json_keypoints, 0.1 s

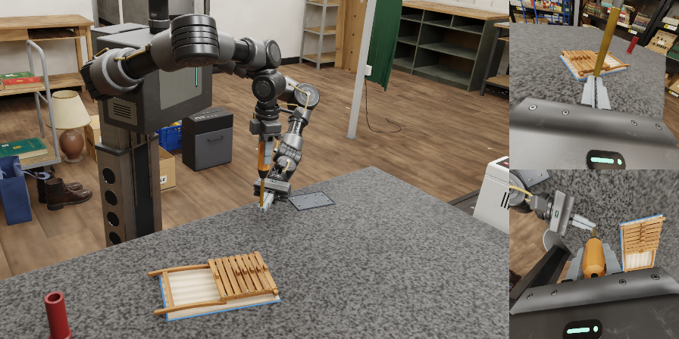R 491 -85 271, 0 0 -100, 73 -68 0, 31. L 489 -76 99, 17 -97 -17, -99 -17 0, 2. Base. Camera 1045 -1163 829, -43 79 -44, 87 50 5
{"right": {"points": [490.7, -85.5, 391.4, 472.1, -68.1, 271.3, 509.7, -102.9, 271.4]}, "left": {"points": [469.1, 41.0, 119.0, 478.2, -77.4, 98.6, 499.9, -73.6, 98.5]}, "base": [0.0, 0.0, 0.000]}

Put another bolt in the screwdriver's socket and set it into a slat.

{"right": {"points": [489.6, -86.4, 389.1, 482.7, -79.7, 269.1, 497.4, -93.3, 269.2]}, "left": {"points": [469.4, 40.2, 112.6, 478.2, -79.5, 101.5, 500.9, -75.6, 101.4]}}
